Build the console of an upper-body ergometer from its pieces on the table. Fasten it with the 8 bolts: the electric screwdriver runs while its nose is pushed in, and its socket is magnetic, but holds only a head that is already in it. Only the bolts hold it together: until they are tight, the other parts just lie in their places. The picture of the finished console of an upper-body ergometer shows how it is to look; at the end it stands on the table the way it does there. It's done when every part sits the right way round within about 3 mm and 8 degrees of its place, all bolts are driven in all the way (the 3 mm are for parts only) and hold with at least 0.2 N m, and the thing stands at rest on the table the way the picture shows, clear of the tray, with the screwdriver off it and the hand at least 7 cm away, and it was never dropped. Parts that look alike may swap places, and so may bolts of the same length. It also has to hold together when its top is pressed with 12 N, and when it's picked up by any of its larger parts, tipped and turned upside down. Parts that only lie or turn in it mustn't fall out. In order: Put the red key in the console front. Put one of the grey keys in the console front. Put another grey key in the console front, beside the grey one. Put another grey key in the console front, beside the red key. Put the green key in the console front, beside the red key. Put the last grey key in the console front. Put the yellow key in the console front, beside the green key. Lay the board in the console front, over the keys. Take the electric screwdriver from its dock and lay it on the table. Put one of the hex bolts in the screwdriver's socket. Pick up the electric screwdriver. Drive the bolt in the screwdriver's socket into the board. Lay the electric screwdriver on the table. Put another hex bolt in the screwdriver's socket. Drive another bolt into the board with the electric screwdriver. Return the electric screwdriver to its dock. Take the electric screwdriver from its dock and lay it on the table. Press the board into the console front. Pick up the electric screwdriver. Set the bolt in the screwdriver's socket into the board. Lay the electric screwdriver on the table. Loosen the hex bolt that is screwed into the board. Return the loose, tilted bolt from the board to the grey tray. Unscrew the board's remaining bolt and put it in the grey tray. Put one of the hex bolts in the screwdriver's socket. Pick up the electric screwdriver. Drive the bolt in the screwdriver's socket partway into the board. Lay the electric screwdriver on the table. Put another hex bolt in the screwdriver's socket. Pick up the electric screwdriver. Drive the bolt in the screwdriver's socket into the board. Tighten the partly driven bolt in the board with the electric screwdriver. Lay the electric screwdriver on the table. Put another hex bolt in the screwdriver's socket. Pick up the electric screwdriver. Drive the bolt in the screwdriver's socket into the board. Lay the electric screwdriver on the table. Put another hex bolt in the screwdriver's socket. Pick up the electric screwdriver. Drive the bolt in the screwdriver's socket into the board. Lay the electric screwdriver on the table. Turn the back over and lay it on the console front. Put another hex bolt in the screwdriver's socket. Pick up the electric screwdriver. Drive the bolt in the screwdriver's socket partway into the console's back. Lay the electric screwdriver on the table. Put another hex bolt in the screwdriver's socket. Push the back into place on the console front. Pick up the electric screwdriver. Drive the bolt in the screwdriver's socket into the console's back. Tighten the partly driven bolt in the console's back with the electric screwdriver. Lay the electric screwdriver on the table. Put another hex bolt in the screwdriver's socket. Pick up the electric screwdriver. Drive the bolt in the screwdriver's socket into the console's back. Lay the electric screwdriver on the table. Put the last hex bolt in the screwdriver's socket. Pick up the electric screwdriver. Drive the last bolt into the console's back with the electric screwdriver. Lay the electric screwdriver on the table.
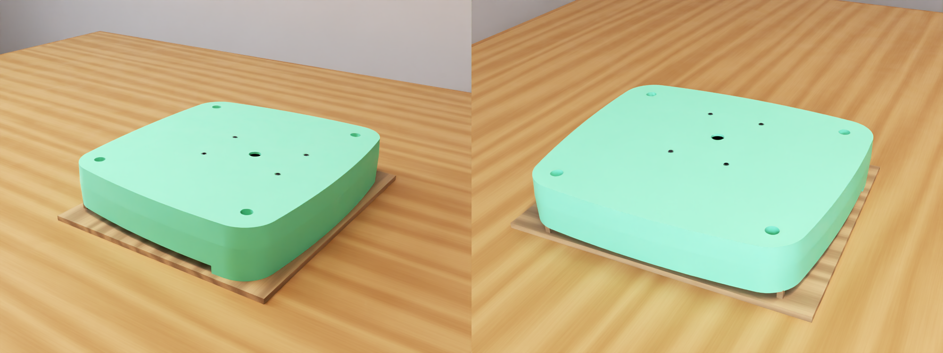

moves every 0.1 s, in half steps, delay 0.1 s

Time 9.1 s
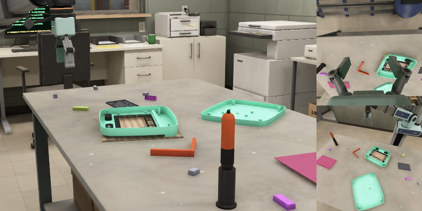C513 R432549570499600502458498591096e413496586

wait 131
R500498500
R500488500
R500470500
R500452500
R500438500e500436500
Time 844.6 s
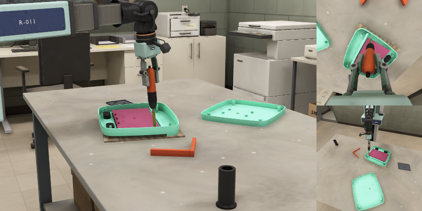C513 R493570626508599510428513432031e467513605

hold
hold
hold
hold
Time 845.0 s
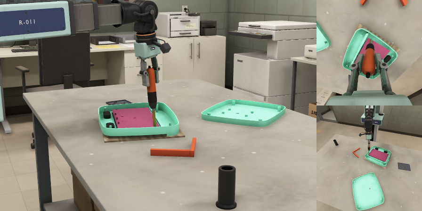C513 R493570626508599510428512432030e467513605

hold
hold
hold
hold
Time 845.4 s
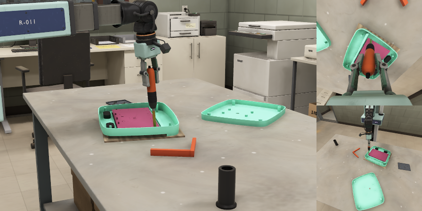C513 R493571626508599510428513432031e467513605

hold
hold
hold
hold
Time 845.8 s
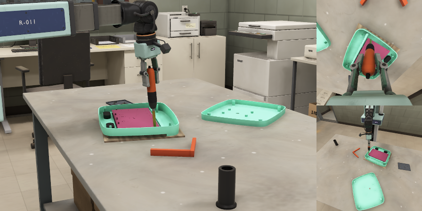C513 R493571626508599510428512432031e467513605

hold
hold
hold
hold
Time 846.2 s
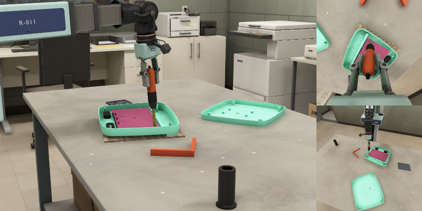C513 R493571626508599510428512432031e467513605

hold
hold
hold
hold
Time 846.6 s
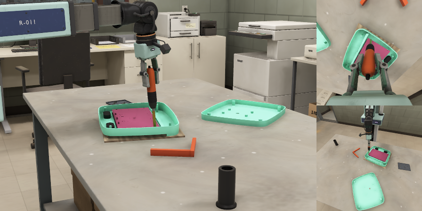C513 R493571626508599510428513432031e467513605

hold
hold
hold
hold
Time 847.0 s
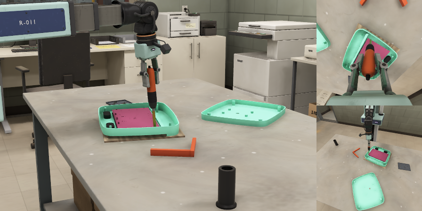C513 R493571626508599509428512432030e467513605

hold
R495510498507498497500
R496510500506494498500
R496512501504488500500
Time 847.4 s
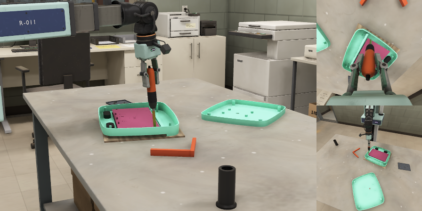C513 R493571626508599509428512432030e467513605

R496514501503482501500
R496514501503480501500
R496512501501478502500
R497514503501476502500
